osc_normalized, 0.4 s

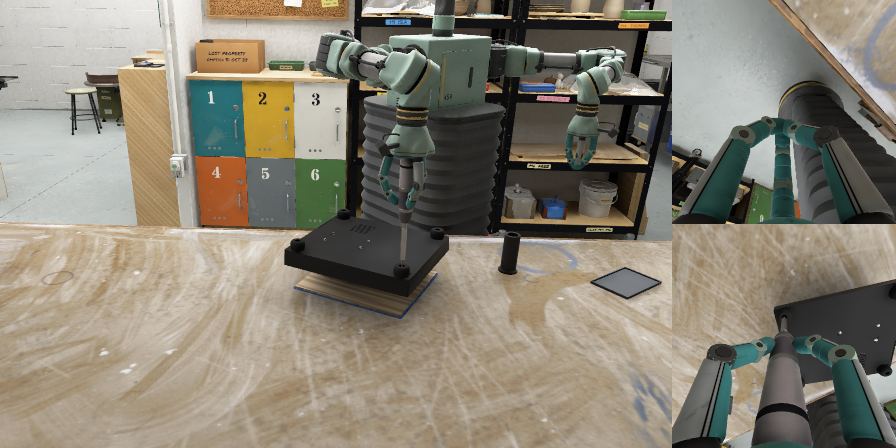R 493 -579 271, 2 -4 -100, -95 32 -3, 23, tips 0 -20 146, 17 10 146, -17 10 146. L 401 218 189, 0 0 -100, 49 -87 0, 0, tips 0 3 145, 4 -1 145, -5 -5 147. Base. Camera 1242 -1328 641, -74 56 -38, 60 80 1

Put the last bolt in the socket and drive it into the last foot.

[-0.003, -0.015, -0.048, 0.000, 0.000, 0.000, 0.71, 0.000, 0.000, 0.000, 0.000, 0.000, 0.000, 0.000, 0.000, 0.000, 0.000, 0.000, 0.000, 0.000, 0.000, 0.000, 0.29, 0.000, 0.000, 0.000, 0.000, 0.000, 0.000, 0.000, 0.000, 0.000, 0.000, 0.000, 0.000]
